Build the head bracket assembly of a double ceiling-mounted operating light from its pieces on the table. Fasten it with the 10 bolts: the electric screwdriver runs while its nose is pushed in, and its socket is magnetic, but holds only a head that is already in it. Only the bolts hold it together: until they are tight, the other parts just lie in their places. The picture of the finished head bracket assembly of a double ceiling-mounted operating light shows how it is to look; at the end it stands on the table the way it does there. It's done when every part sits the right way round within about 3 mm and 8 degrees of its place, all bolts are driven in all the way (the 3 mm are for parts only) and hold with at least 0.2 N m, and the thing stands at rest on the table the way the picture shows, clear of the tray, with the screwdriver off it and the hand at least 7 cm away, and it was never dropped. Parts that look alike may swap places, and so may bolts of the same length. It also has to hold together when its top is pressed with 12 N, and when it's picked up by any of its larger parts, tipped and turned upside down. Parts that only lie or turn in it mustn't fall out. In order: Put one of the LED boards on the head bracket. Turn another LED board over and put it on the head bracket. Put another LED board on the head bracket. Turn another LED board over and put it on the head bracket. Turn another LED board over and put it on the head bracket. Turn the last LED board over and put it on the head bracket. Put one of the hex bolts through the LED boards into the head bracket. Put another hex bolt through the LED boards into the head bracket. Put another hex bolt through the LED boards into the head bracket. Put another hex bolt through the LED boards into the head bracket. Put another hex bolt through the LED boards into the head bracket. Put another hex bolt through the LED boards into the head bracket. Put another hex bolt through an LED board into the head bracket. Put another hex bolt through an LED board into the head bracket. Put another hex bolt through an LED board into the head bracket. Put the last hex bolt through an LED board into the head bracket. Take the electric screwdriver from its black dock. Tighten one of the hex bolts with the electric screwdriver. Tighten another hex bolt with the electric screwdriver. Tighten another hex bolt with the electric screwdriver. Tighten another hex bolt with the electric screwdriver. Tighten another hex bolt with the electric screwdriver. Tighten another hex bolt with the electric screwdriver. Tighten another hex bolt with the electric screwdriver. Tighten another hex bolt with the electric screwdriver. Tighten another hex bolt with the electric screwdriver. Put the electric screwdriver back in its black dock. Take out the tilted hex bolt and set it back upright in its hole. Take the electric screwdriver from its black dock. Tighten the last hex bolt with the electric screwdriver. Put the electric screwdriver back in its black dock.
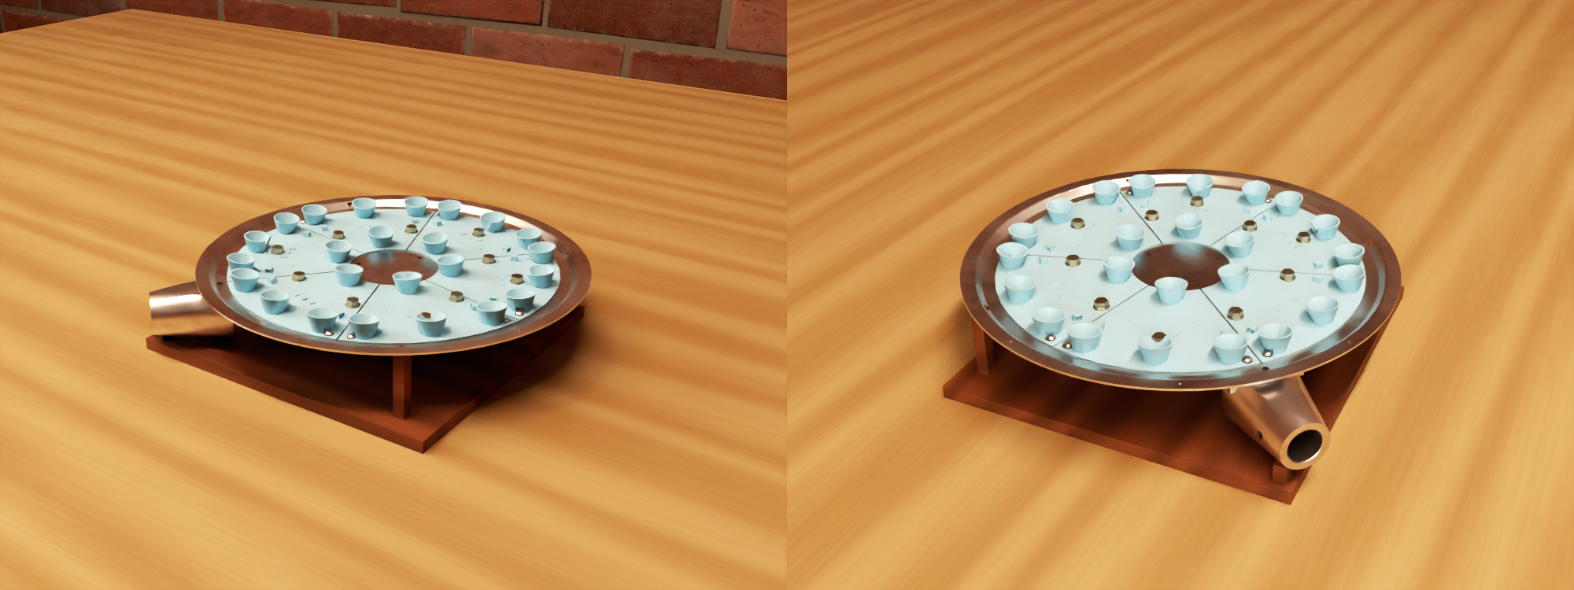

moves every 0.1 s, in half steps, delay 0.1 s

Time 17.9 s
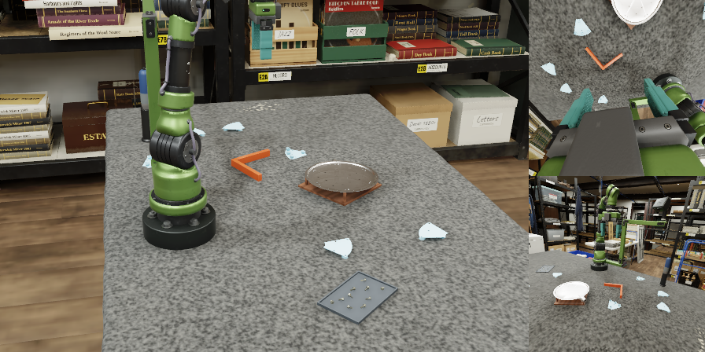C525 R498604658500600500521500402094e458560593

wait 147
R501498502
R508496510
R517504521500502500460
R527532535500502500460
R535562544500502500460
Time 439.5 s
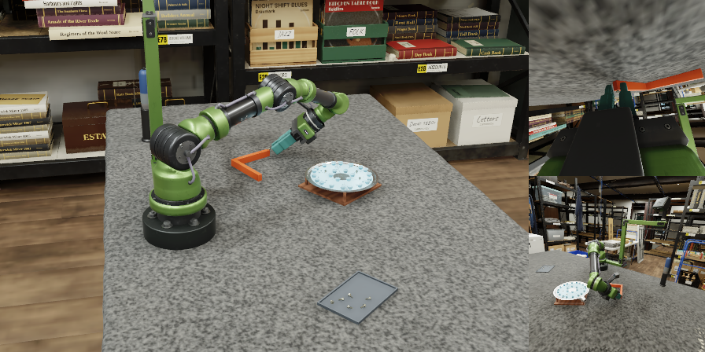C525 R508686693423563503496500400013e508622633

R492508501
R492508501
R494504500
hold
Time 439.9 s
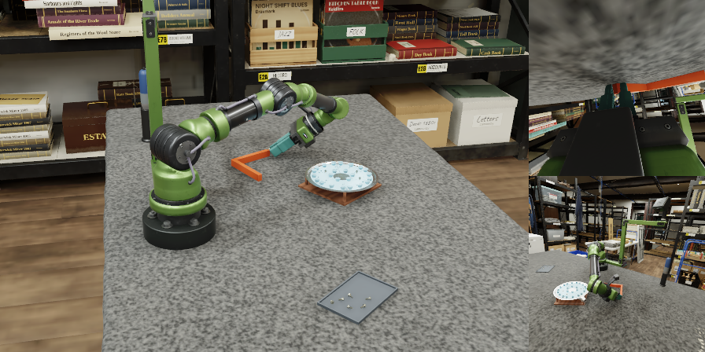C525 R507688693421562503496500400013e508625633

R500500500
hold
Re494498507
hold
hold
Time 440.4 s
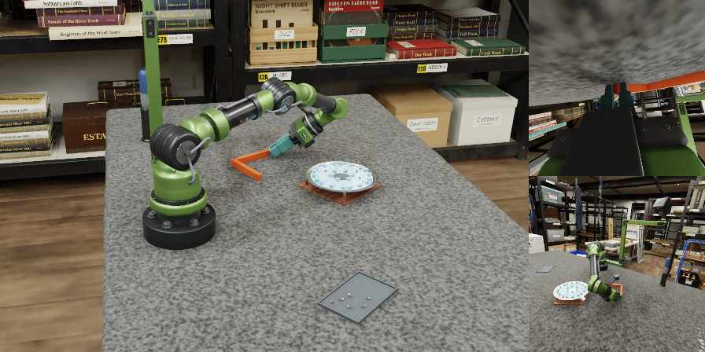C525 R507688693421562503496500400013e508624634

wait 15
R498500501
hold
hold
hold
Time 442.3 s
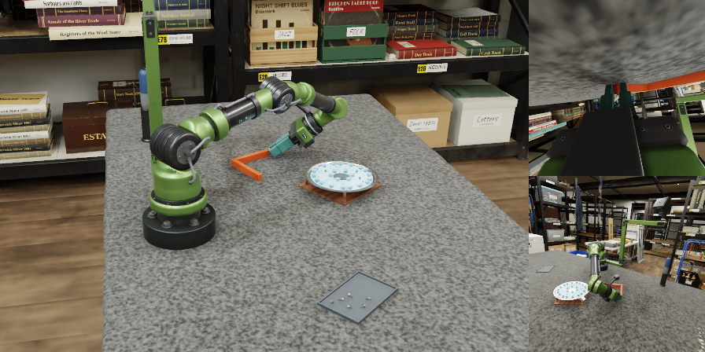C525 R506688694421562503496500400013e507624634

hold
hold
hold
R500500500500500500496
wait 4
R500500500500500500497
hold
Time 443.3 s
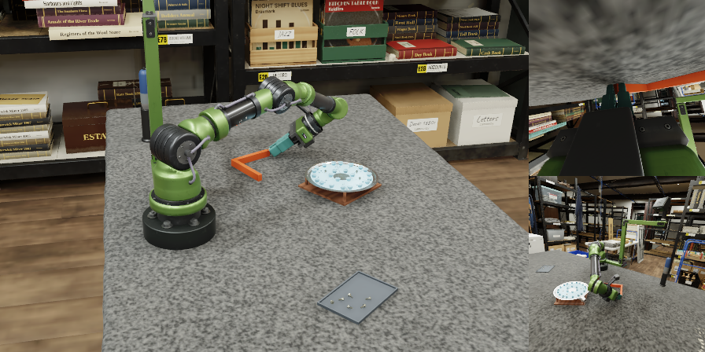C525 R506688694421562503496500400009e507624634

hold
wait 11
R500496500
R500486500
R505474496501498497500
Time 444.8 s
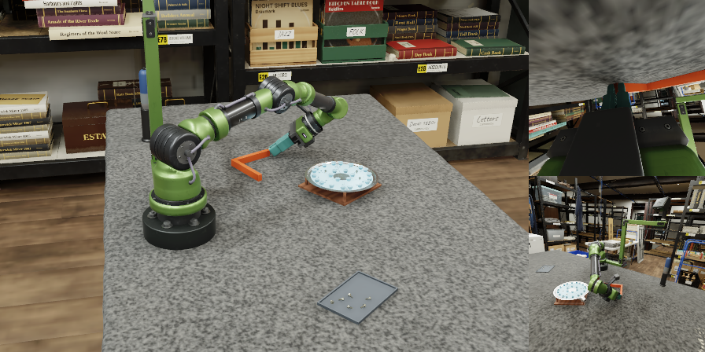C525 R506687694421562503496500400006e507624634

R516458485500492489500
R525448471499484481500
R534452454502474471500
R538462444502468462500
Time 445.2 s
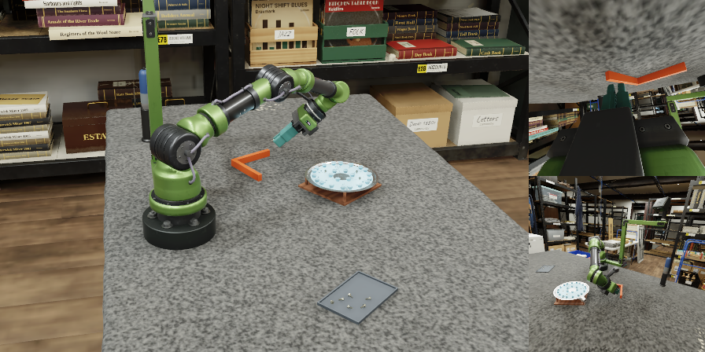C525 R510678689428570497505500400006e506616633

R545470441505468459500
R546476443508468460500
R545482441511468461500
R541486441511466461500
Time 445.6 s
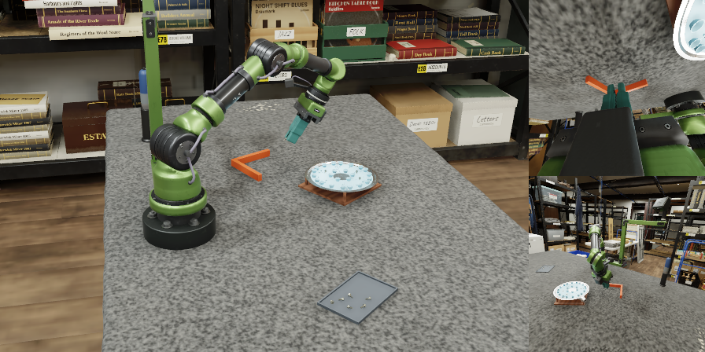C525 R520672676454588487528501404006e501598627

R540490439513466463500
R540492439518468465500
R538492440521468466500
R537490440521468466500
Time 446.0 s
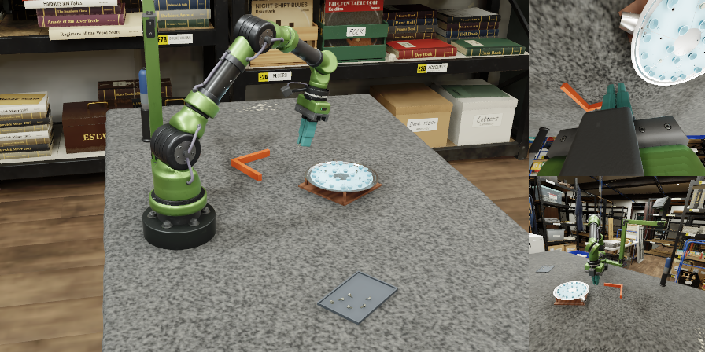C525 R529670663483598491551501414006e494582616

R536490438522468468500
R535492437524468469500
R533500437527468470500
R531510438530468473500
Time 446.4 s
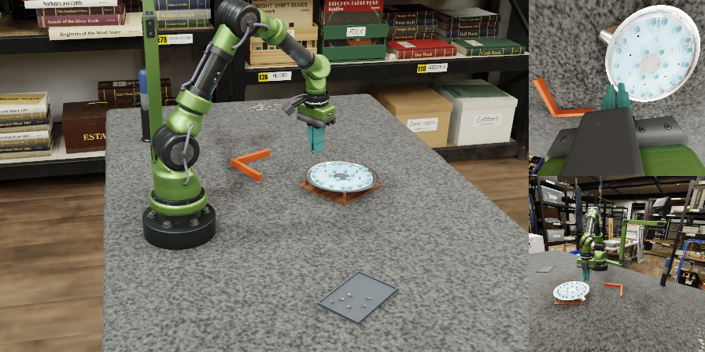C525 R536668649508599508571500429006e486570601

R528522441529470476500
R527530448524474480500
R519534467515484488500
R509532486507492495500
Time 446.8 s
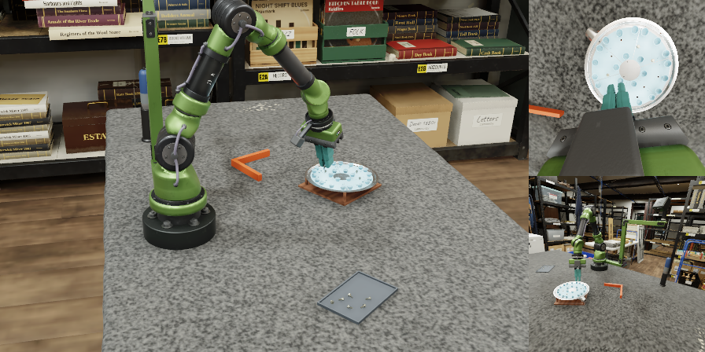C525 R542673637520593530584500445006e484567588

R503518497
hold
hold
R500500500
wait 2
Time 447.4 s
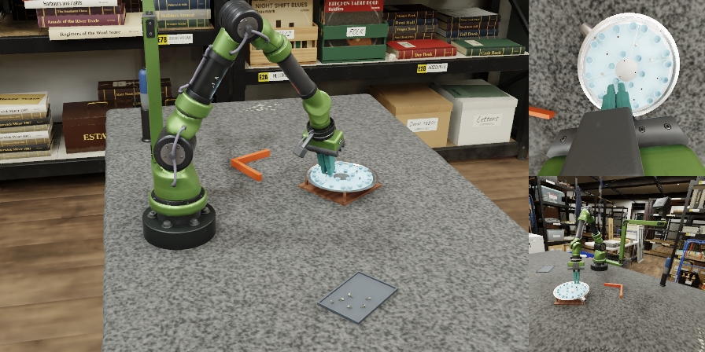C525 R543677637520593532585500447006e487569585

hold
hold
R500500500502500499500
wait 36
R501506502497502499500
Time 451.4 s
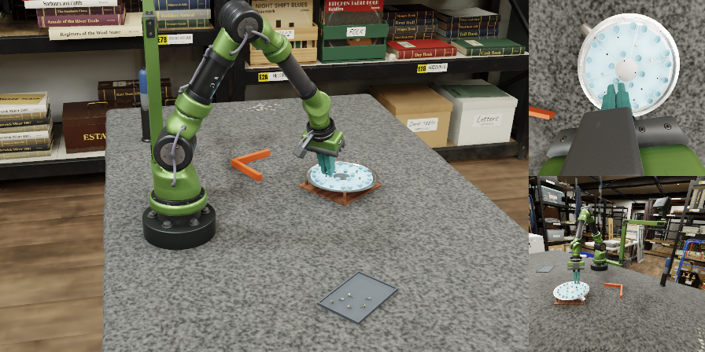C525 R543677637520592532585500447006e487569585

R501512502497502497500
R501512502499502496500
R501508502
hold
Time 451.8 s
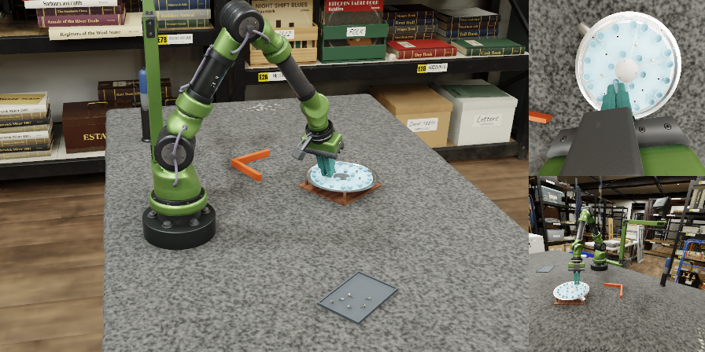C525 R543679637523592531584497446006e488569587

hold
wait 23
R498500501498498501500
R498500501498492501500
R498500501498490501500
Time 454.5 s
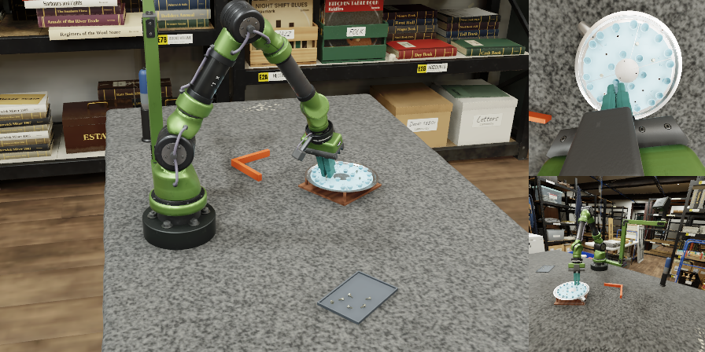C525 R543679637522593530585497447006e488569587

hold
hold
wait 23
R502498499500502500500
hold
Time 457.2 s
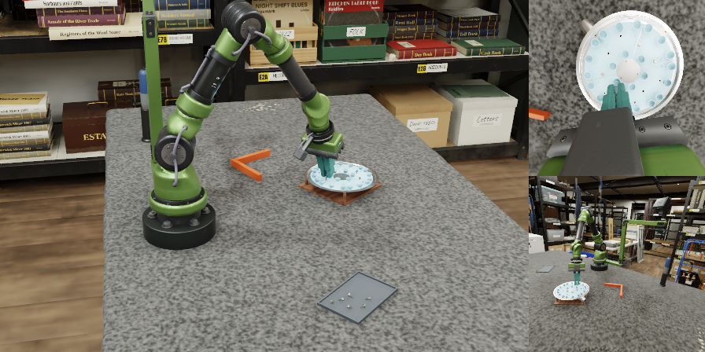C525 R543679637521593531587497450006e489569586

R500498500502502499500
R500500500
hold
hold
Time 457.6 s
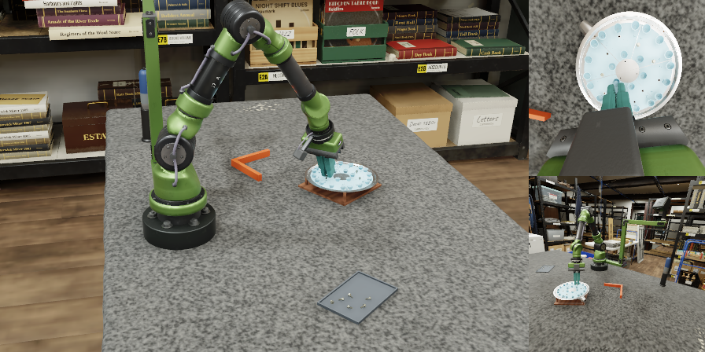C525 R543679637521593531586497449006e488569586

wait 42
R500502500
R500506500
R500508500
R500506500
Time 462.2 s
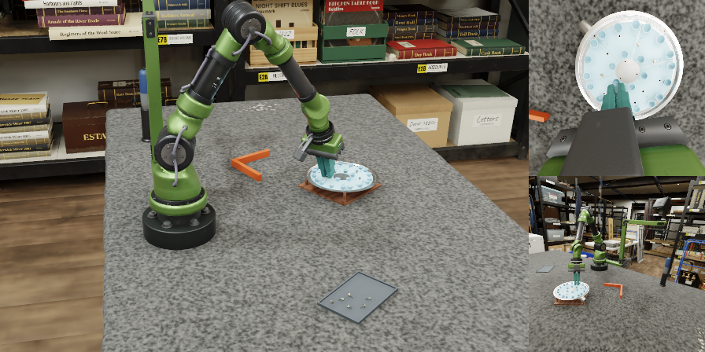C525 R543680637521593531586497449006e489569586

R500504500
hold
R499502498
R499502498
R500502500
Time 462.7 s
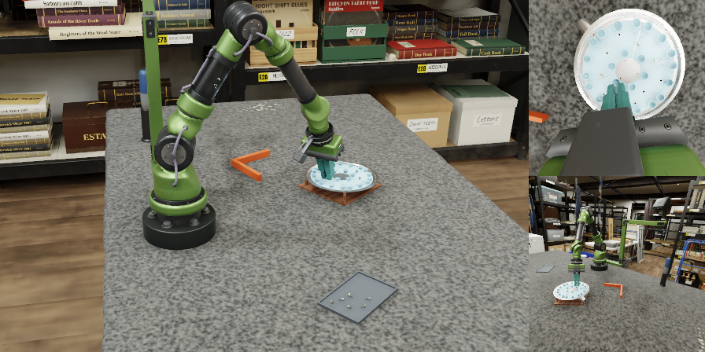C525 R543681637521593531586497449006e490570586

hold
hold
hold
hold
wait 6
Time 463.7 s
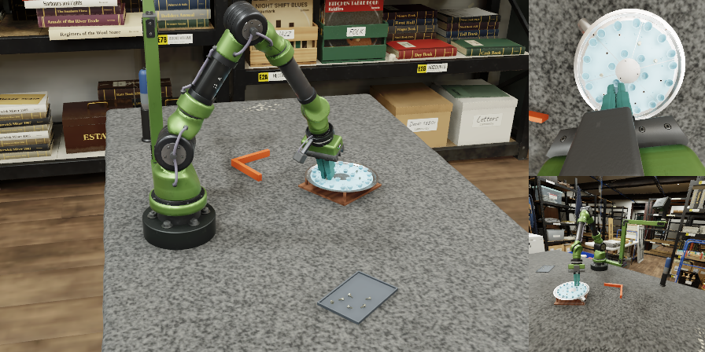C525 R543681637521593531586497449006e490570586

hold
hold
hold
hold
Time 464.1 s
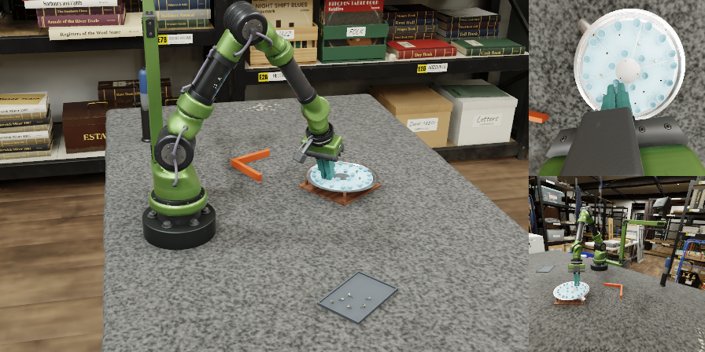C525 R543681637521593531586497449006e490570586

hold
hold
hold
hold
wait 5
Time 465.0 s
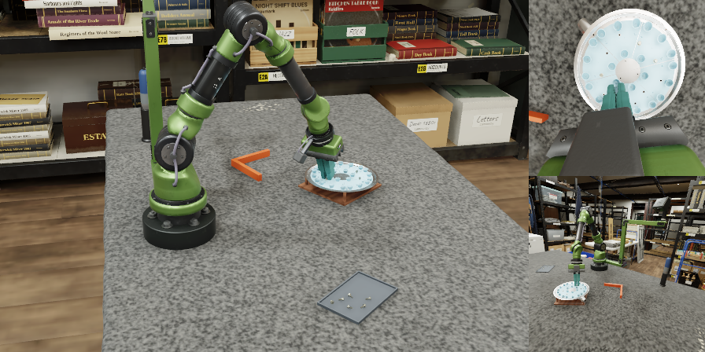C525 R543681637521593531586497449006e490570586

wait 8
R500500500498500501506
hold
R500500500500500500500
hold
hold
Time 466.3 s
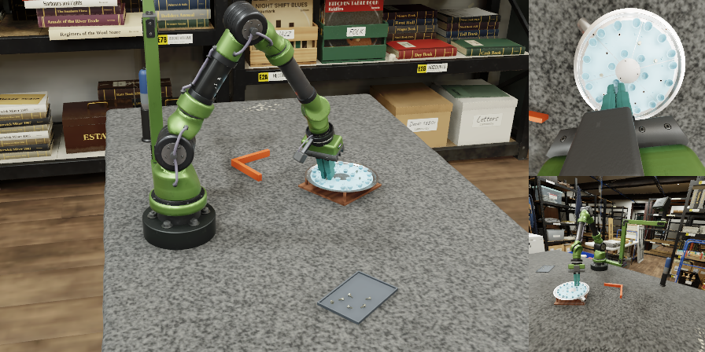C525 R543681637521593531586497449007e490570587

hold
hold
hold
hold
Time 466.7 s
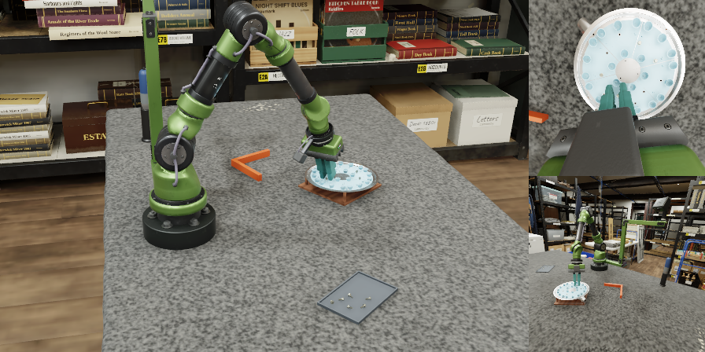C525 R543681637521593531586497449012e490570587

hold
hold
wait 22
R500490500
R500476500
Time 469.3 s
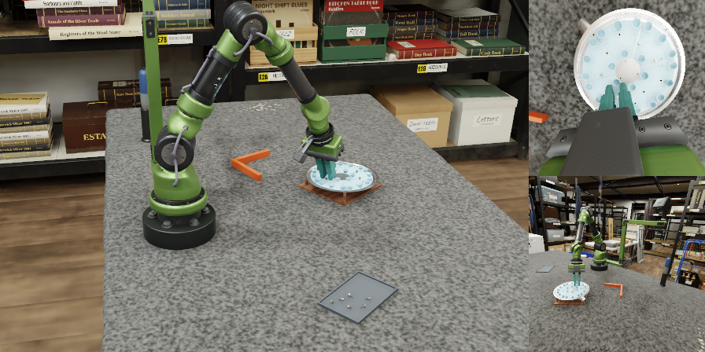C525 R543681637521593531586497449012e490570587

R507460491500502500500
R513450478500506500500
R525448454500512500500
R538456429500518500500
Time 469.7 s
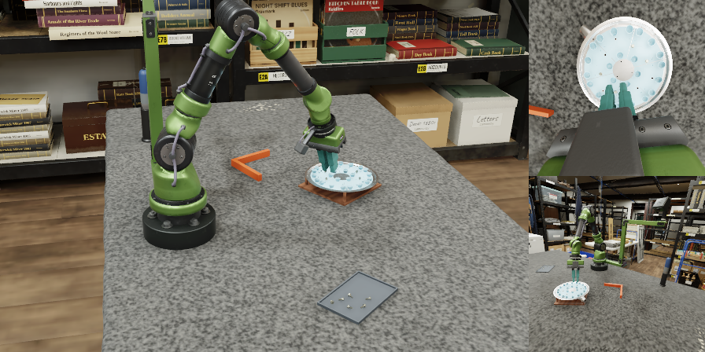C525 R544673635522593530585497447012e484567585

R543470412500520500500
R540482405501522502500
R538490401500524500500
R536494400500524500500
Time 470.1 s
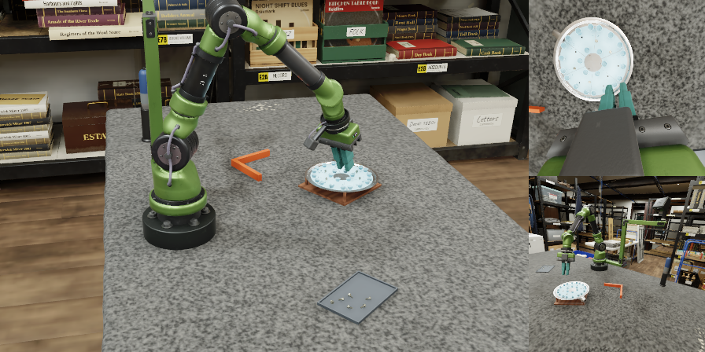C525 R553666617526593527576498435012e480565579

R533496399500522500500
R530498396500522500500
R523502394500522500500
R518506394500524500500
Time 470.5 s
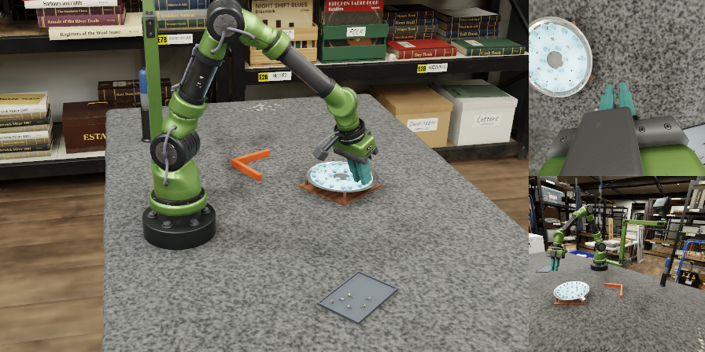C525 R560664595530593523564498423012e480566574

R514506393500522500500
R509508393500522500500
R506508395500522500500
R502510396501522502500
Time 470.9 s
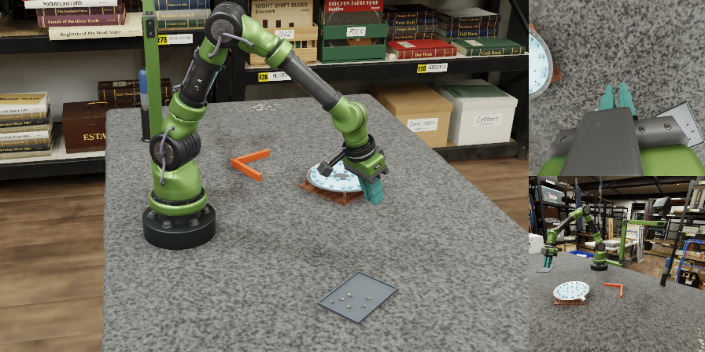C525 R563666571533593518550499413012e481567567

R497512396500522500500e502512462
R493514395500522500500
R491514396500522500500
R487516397500522500500e509514475
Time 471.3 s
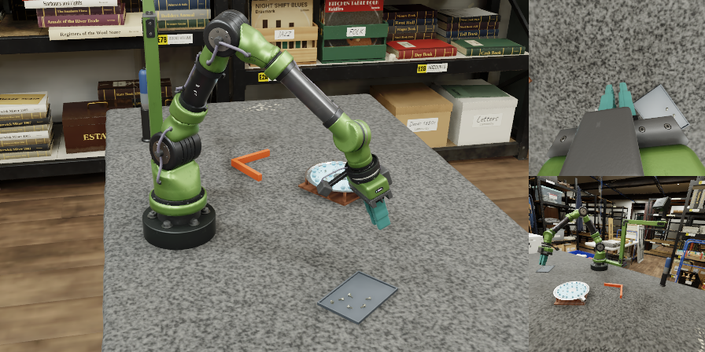C525 R562668549535593513535499406012e482569560

R484522399498520501500e514514481
R479530403498520501500e517518478
R476540413500518500500e518522476
R477550425500516500500e524526473
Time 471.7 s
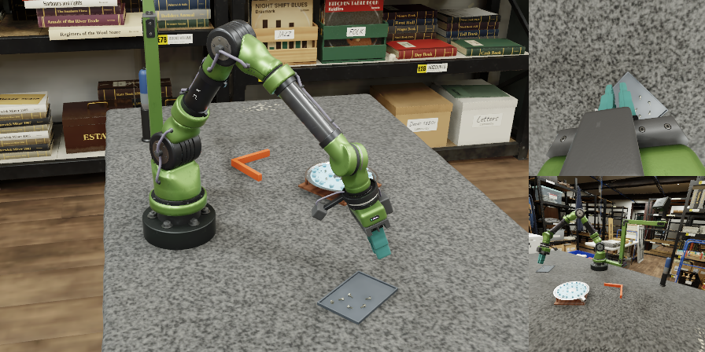C525 R559673527536593507520499402012e484573554

R485550450500510500500
R492542475500506500500
R496526491
hold
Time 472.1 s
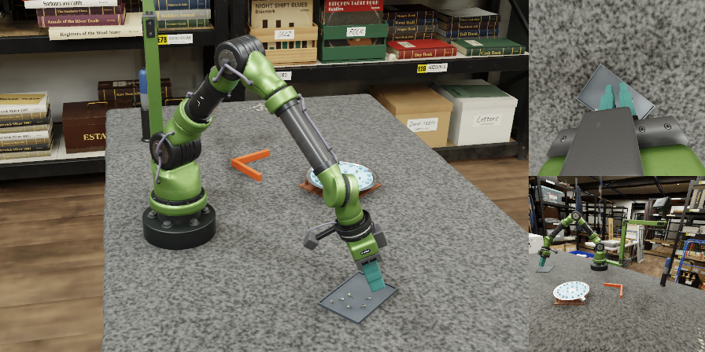C525 R555683515537593504511500401012e488578548

hold
hold
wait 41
R500506500500498500500
R501512502500496500500
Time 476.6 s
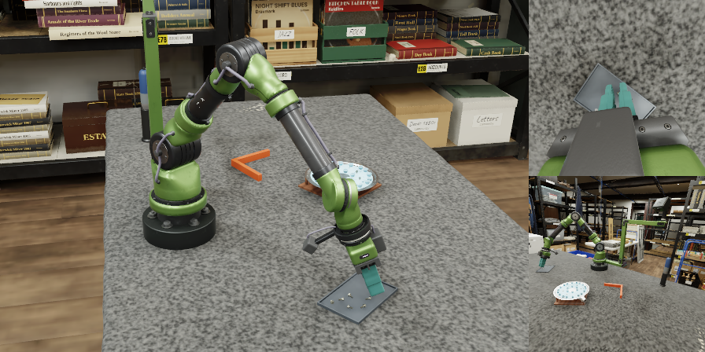C525 R555685515537593504511500401012e489579548

R501514502500496500500
R498514501
R498512501
R500510500
